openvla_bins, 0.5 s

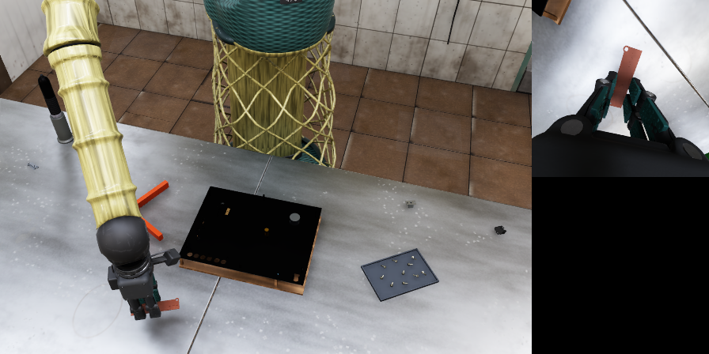R -242 260 1033, 0 68 73, 16 72 -68, 22. Base. Camera 1762, 0 -69 -73

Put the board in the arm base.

195 139 117 128 114 115 0 128 128 115
